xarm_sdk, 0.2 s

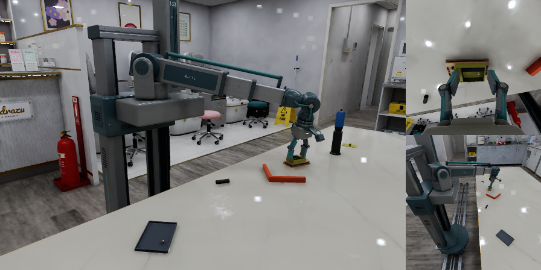R 529 390 48, -16 6 -98, -32 -95 -1, 59. Base. Camera 1033 -630 425, -70 66 -27, 69 73 0
arm.set_servo_cartesian([529.0, 390.0, 48.0, -179.6, 10.0, -18.8])
arm.set_gripper_position(525)
base.move(0.0, 0.0, 0.0)

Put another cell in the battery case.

arm.set_gripper_position(558)
